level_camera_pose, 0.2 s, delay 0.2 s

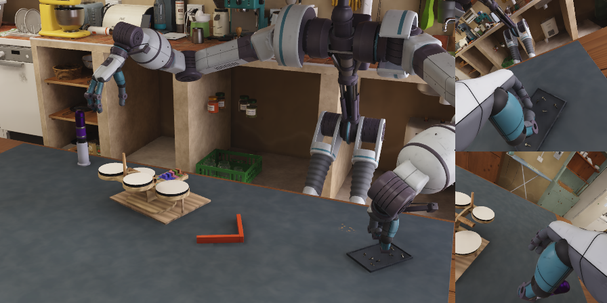R -408 525 1781, 1 100 -1, -67 0 -74, 82, tips 22 7 153, 33 108 155, 9 111 154. L 415 758 1229, 4 100 3, -3 3 -100, 0, tips 24 -45 133, 27 -72 136, 9 -54 93. Base. Camera 1547, 0 37 93, 100 0 0
R398631695501600499433500426082t500500500i500500500m500500500 L604689557504600503497503400000t500500500i500500500m500500500 B500500500

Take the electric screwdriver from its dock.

R379632708500600500414500449069t500509500i500495500m500494500 Lm500499499
